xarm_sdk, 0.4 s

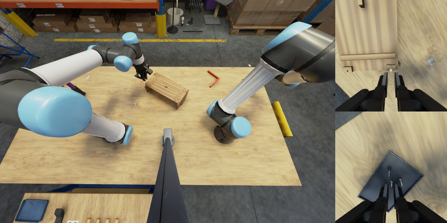R 523 -730 29, 2 4 -100, -89 46 0, 10. L 435 173 176, -5 -8 -100, -82 58 0, 13. Camera -103 0 839, 38 0 -93, 1 -100 0
right.set_servo_cartesian([522.6, -730.1, 28.7, -179.9, 2.4, -117.6])
right.set_gripper_position(96)
left.set_servo_cartesian([434.7, 172.6, 175.6, -179.8, -5.3, -125.3])
left.set_gripper_position(131)

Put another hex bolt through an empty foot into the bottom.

right.set_servo_cartesian([522.7, -730.2, 28.6, -179.9, 2.4, -117.6])
right.set_gripper_position(46)
left.set_servo_cartesian([434.8, 172.6, 175.7, -179.8, -5.3, -125.3])
